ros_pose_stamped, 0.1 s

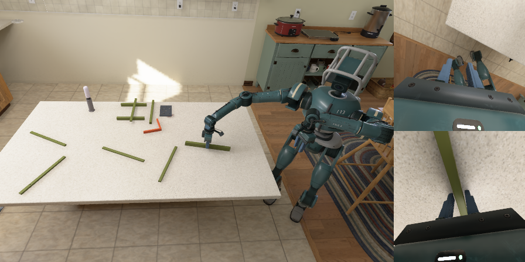R 511 -555 23, 0 0 -100, 86 51 0, 26. L 429 -30 282, 0 0 -100, -58 -82 0, 34. Base. Camera 1533 103 1150, -62 -46 -64, -63 78 5
right_pose: {position: {x: 0.5109, y: -0.5552, z: 0.0233}, orientation: {x: -0.497, y: -0.868, z: -0.001, w: 0.000}}
right_gripper: {position: 0.0260}
left_pose: {position: {x: 0.4294, y: -0.0300, z: 0.2822}, orientation: {x: 0.953, y: -0.302, z: 0.002, w: 0.001}}
left_gripper: {position: 0.0342}
base: {forward: 0.0000, left: 0.0000, turn_left: 0.000}

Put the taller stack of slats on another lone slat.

right_pose: {position: {x: 0.5109, y: -0.5552, z: 0.0173}, orientation: {x: -0.497, y: -0.868, z: -0.001, w: 0.000}}
left_pose: {position: {x: 0.4294, y: -0.0300, z: 0.2823}, orientation: {x: 0.953, y: -0.302, z: 0.002, w: 0.001}}
